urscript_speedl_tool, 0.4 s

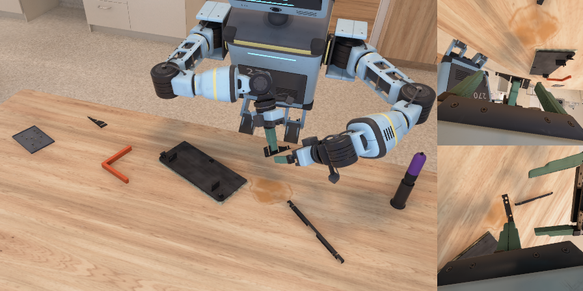R 187 788 927, 22 86 -46, 47 -51 -72, 0. L 243 778 881, -42 63 65, -86 -5 -51, 110. Base. Camera 942, 1 65 76, 100 -1 0

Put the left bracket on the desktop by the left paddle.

speedl(in_tool([-0.018, -0.013, 0.011, 0.09, -0.02, 0.50]), a=5) # right
rq_move(255) # right
speedl(in_tool([0.060, -0.061, -0.125, 0.05, 0.90, -0.01]), a=5) # left
rq_move(0) # left
set_base([0.000, 0.000, 0.000])
